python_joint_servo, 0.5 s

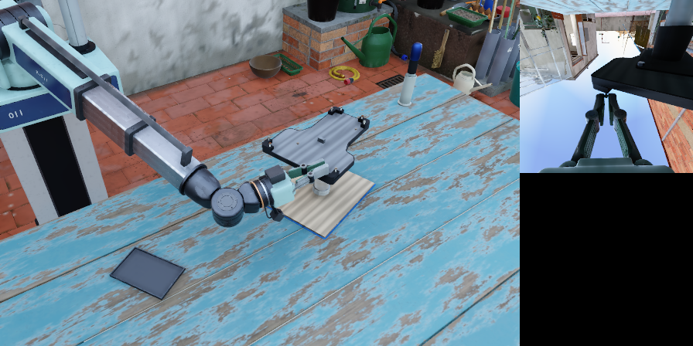R joints -19 74 141 141 108 -66 66, 758 460 220, 15 98 15, -99 16 -2, 6. Torso joints 665. Base. Camera 1346 -88 878, -64 42 -65, 55 84 0
arm.servo_j([-0.338, 1.285, 0.141, 0.141, 1.881, -1.145, 1.159])
arm.gripper.move(0.006)
torso.move(0.665)
base.move(0.000, 0.000, 0.000)

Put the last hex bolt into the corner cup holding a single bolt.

arm.servo_j([-0.340, 1.282, 0.141, 0.141, 1.883, -1.145, 1.156])
arm.gripper.move(0.000)
